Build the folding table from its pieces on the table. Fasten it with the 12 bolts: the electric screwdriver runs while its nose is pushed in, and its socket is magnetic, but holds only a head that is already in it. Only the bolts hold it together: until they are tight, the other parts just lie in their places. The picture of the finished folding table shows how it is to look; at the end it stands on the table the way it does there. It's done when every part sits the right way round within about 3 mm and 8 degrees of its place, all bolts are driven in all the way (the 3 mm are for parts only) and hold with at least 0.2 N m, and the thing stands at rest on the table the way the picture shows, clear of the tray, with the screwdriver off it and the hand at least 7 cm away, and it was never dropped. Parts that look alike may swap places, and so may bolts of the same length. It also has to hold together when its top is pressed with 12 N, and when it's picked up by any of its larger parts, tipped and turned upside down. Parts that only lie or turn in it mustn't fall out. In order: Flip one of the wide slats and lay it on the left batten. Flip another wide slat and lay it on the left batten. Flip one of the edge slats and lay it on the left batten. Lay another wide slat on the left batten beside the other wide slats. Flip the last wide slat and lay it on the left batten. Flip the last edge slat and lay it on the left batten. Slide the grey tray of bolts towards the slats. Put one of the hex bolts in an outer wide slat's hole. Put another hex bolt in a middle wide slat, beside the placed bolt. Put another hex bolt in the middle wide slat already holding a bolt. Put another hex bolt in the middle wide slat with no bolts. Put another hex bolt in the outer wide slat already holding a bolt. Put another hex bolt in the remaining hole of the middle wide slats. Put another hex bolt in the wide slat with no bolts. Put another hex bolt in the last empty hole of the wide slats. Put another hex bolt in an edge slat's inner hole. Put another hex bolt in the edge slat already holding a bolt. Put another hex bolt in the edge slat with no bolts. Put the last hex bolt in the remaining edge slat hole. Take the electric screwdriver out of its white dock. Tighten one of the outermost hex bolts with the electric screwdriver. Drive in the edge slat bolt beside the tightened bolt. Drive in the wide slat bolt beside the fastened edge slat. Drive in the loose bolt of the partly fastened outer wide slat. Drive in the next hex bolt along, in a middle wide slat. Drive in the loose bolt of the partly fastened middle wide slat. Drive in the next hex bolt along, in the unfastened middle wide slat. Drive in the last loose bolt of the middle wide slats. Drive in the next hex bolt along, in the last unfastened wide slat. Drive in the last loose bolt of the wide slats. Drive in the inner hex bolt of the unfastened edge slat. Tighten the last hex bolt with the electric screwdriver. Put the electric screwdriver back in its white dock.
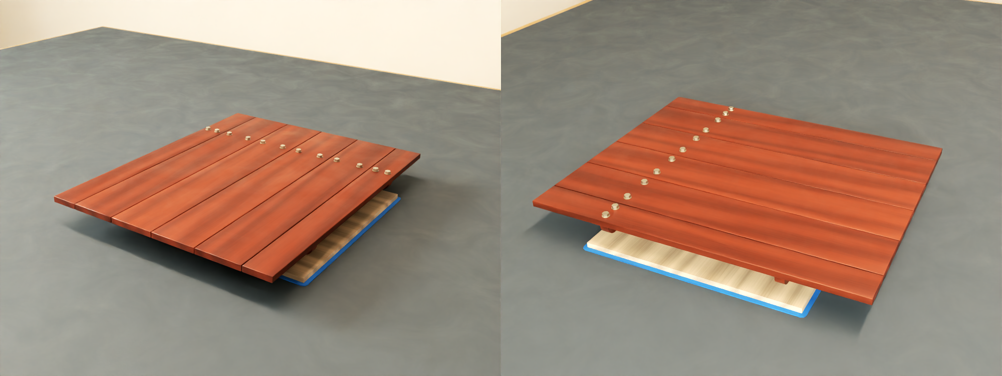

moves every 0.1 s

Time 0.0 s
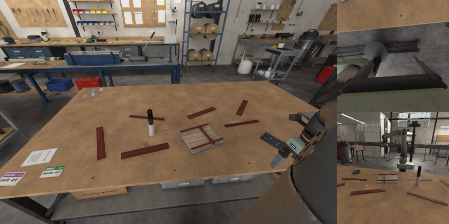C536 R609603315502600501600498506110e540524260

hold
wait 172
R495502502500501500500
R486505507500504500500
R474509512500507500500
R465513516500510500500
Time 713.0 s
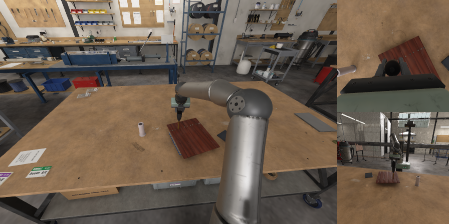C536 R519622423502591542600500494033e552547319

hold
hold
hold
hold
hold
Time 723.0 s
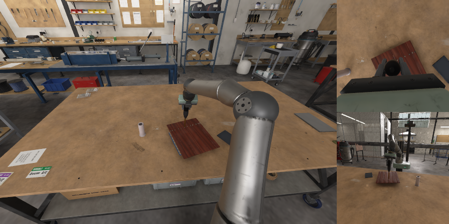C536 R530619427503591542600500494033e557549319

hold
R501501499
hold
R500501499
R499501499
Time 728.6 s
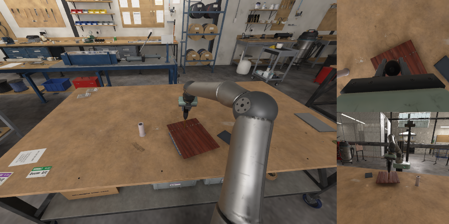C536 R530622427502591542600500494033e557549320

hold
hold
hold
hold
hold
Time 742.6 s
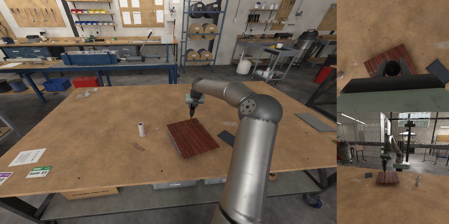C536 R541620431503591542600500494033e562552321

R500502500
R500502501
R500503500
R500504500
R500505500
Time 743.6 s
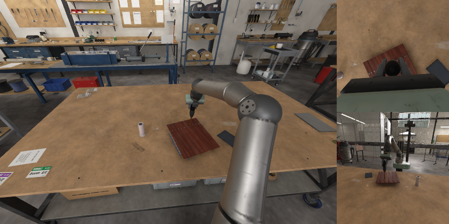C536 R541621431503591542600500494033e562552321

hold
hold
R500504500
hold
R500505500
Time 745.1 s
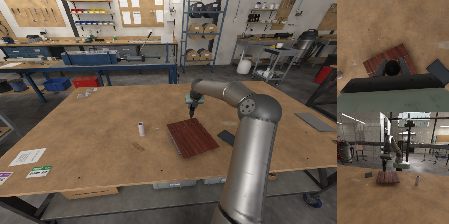C536 R541621431503591542600500494033e562552321

hold
hold
hold
hold
hold
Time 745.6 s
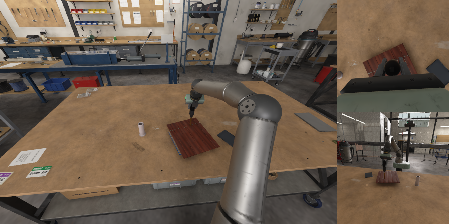C536 R541621431503591542600500494033e562552321

R500504500
hold
hold
R500504500
hold
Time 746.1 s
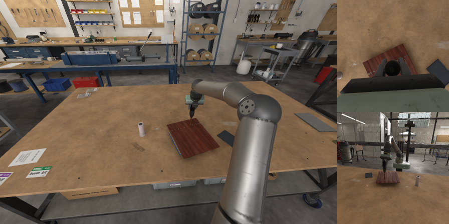C536 R541622431503591542600500494033e562552322

hold
hold
R501504500
hold
R500504500
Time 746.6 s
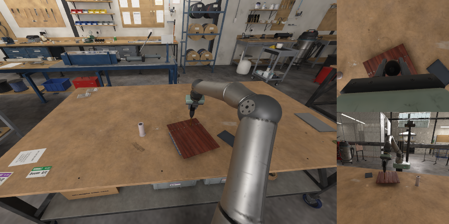C536 R542622431503591542600500494033e562552322

hold
R500504500
hold
R500504500
hold
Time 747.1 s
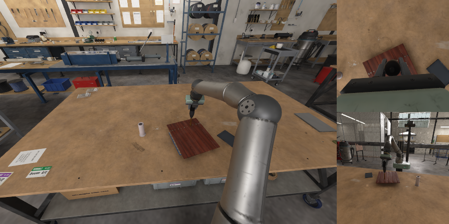C536 R541622431503591542600500494033e562552322

hold
hold
hold
hold
hold
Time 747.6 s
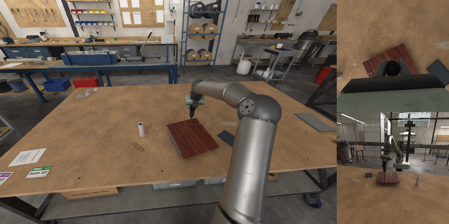C536 R541622431503591542600500494033e562552322

hold
hold
hold
hold
hold
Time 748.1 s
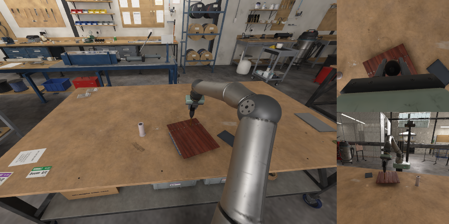C536 R541622431503591542600500494033e562552322

hold
hold
hold
hold
hold
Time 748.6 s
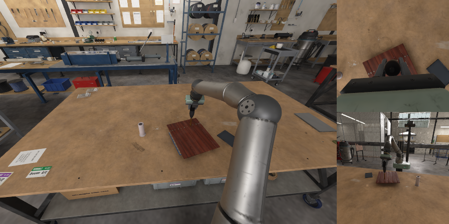C536 R541622431503591542600500494033e562552322

hold
hold
R500500500
R500496500
R501492500
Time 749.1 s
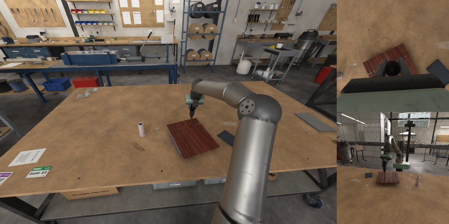C536 R541621431503591542600500494033e562552321

R501487500
R504487501
R508494502
R510498503
R509500503
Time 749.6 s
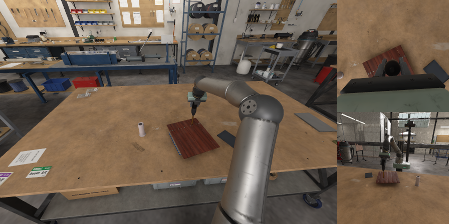C536 R545617432503591542600500494033e563552321

R506502503
R503502502
R501502501
R500502500
hold
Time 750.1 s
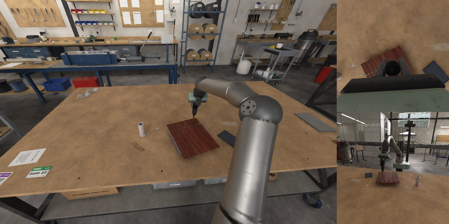C536 R546619433503591542600500494033e564553322

R500500499
R500501499
R501501499
R501501500
R501502500
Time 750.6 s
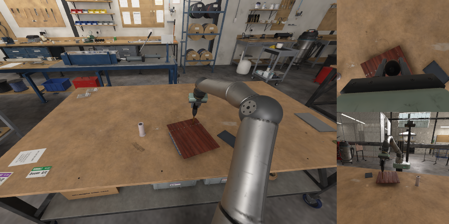C536 R546620433503591542600500494033e564553322

R500502499
R500502499
R500503499
R500505500
hold
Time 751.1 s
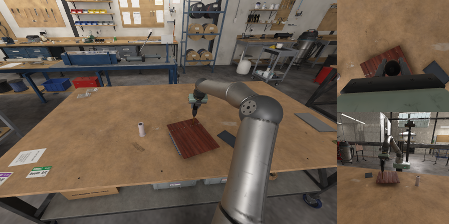C536 R546621433503590543600500494033e564553322

R500504500
hold
hold
hold
hold
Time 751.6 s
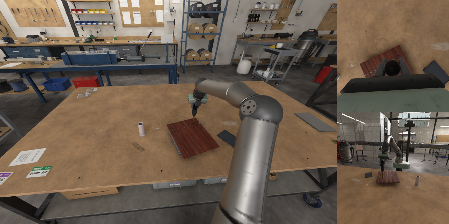C536 R546621433503590543600500494033e564553322

R500504500
hold
hold
R501504500
hold
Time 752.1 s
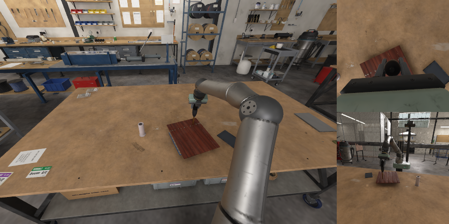C536 R547621433503590543600500494033e564553322

R500504500
hold
hold
R500504500
hold
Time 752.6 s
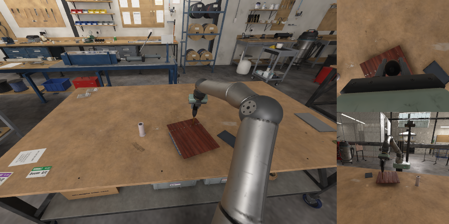C536 R546621433503590543600500494033e564553322

hold
hold
R500504500
hold
hold
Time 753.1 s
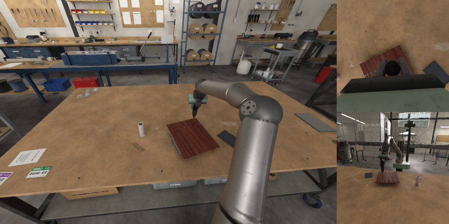C536 R546621433503590543600500494033e564553322

hold
hold
hold
R501504500
hold
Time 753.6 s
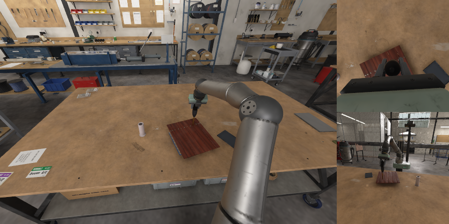C536 R547621433503590543600500494033e564553322

hold
hold
R500504500
hold
hold
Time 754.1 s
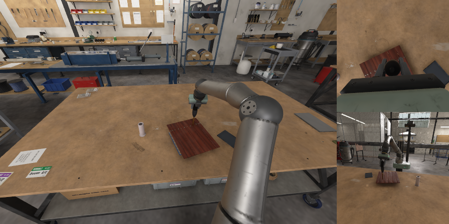C536 R547622433503590543600500494033e564553322

hold
R500504500
hold
hold
R501504500
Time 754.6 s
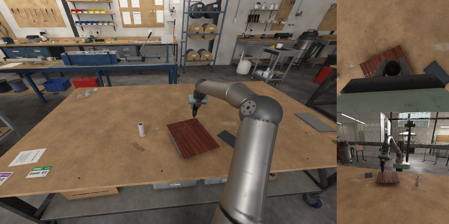C536 R547622433503590543600500494033e564553322

hold
R500504500
R500504500
hold
hold
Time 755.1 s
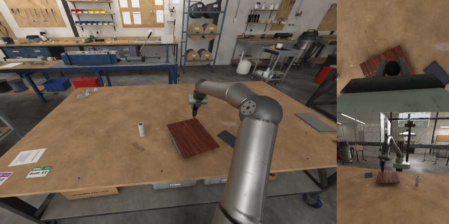C536 R547622433503590543600500494033e564554322

hold
hold
R501504500
hold
hold
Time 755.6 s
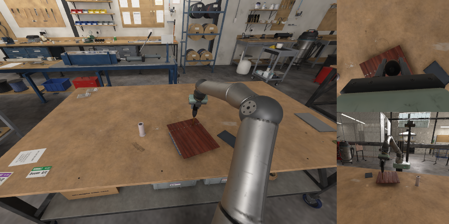C536 R547622433502590543600500494033e564554322

hold
hold
hold
hold
hold
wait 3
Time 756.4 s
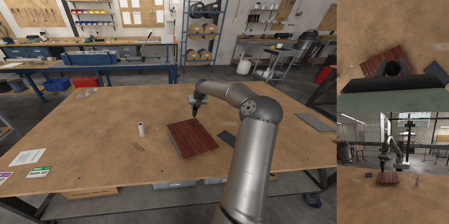C536 R547622433502590543600500494033e564554322

hold
hold
R500502500
R501499500
R501495500
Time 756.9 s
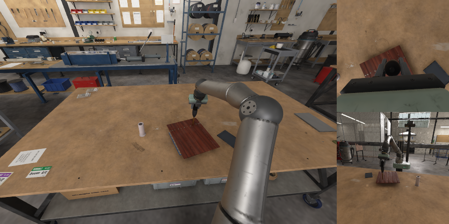C536 R547621433502590543600500494033e564553322

R501491500
R503486501
R507489503e504503501
R511496505
R513499505
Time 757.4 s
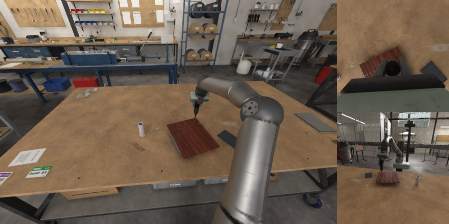C536 R549618434503591542600500494033e566554322

R511499503
R507502502
R503503500
R501502500
R501501500
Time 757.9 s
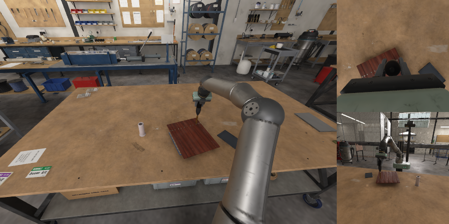C536 R553618435503591542600500494033e567556323

hold
R499500499
R499500499
R500501499
R500502500
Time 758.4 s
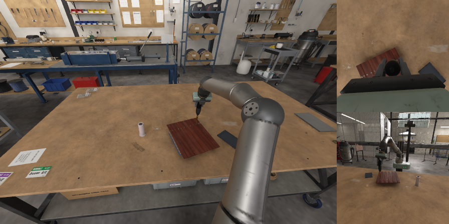C536 R553619435503591542600500494033e567556323

R500502500
R500503500
R500505500
R500506500
R500506500
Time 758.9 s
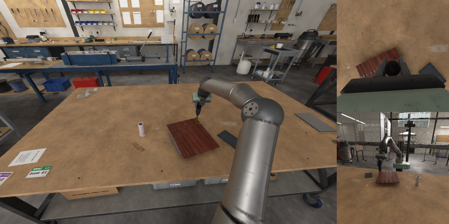C536 R553620435503591542600500494033e567556323

hold
R501505500
hold
hold
hold
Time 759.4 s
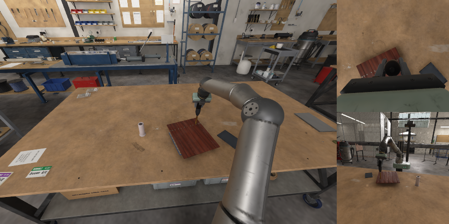C536 R553620435502591542600501494033e567556323

hold
hold
hold
R501504500
hold
